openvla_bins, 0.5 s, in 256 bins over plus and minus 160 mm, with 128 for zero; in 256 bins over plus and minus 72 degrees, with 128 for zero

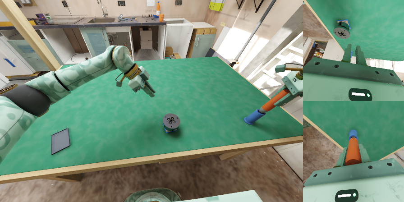R 574 -3 462, 0 67 74, 39 -68 62, 33. L 3 -38 487, 61 60 52, 15 -73 66, 15. Base. Camera 523, 0 -67 -74

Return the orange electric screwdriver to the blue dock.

128 129 130 128 127 129 0 128 128 128 128 128 128 34 128 128 128
